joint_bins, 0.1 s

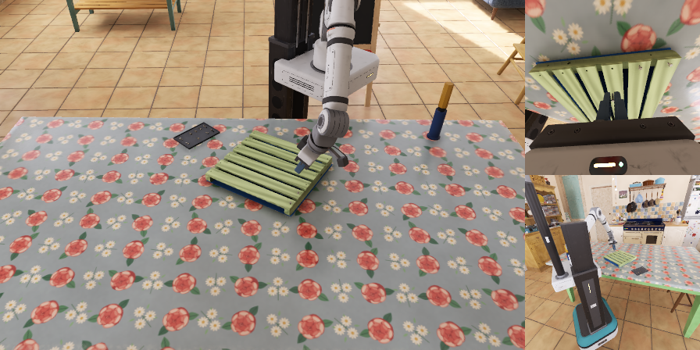R joints 54 52 86 -24 59 132, 327 -500 850, -43 -2 -90, 17 -98 -5, 6. Torso joints 518. Base. Camera 957 -1316 1672, -53 55 -64, 72 69 0

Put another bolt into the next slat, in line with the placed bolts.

125 130 126 126 127 131 0 128 128 128 128
